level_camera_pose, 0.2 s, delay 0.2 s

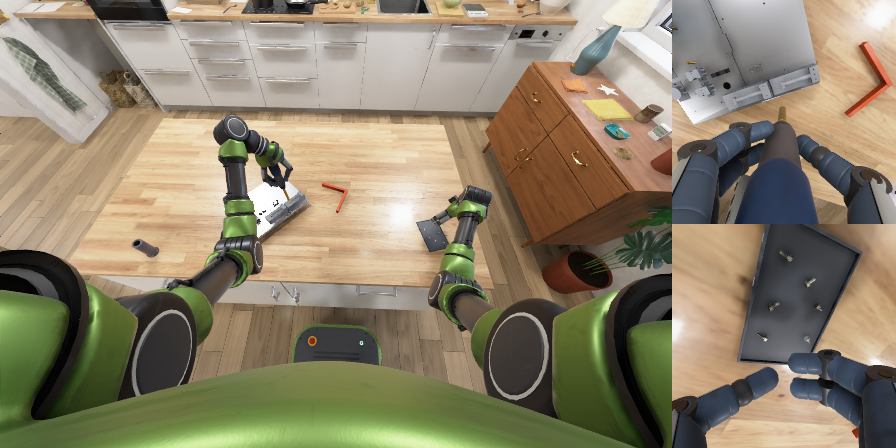R 430 820 488, -34 94 6, -78 -25 -57, 8, tips 0 -13 130, 12 12 130, -12 12 130. L -203 630 548, 10 99 -4, 93 -8 35, 19, tips 0 18 145, 12 -17 146, -12 -19 146. Base. Camera 876, 0 87 50, 100 0 0
R608705372466594506422475443008t500500500i500500500m500500500 L449658387510599496593492535019t500500500i500500500m500500500 B500500500

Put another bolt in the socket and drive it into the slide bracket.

R610712373472596508421482442008t500501500 L437663393500600500591500541004t500474488i500522489m500526488
